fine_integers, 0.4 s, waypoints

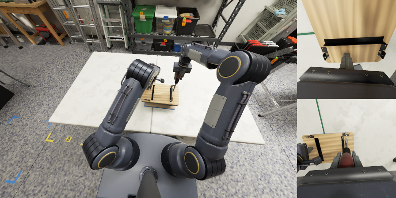R 576 -161 259, 3 1 -100, -1 -100 -1, 34. L 568 62 113, 4 20 -98, -98 18 0, 0. Base. Camera 42 6 798, 52 5 -85, 10 -100 0
57574,-16132,25944,-31327,156,-444,3399,56828,6225,11259,-19049,22844,1922,0,0,0,0

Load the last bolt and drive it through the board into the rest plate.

57483,-16205,25510,-31387,152,-392,31,56844,6221,11262,-19048,22842,1929,0,-3,-2,1
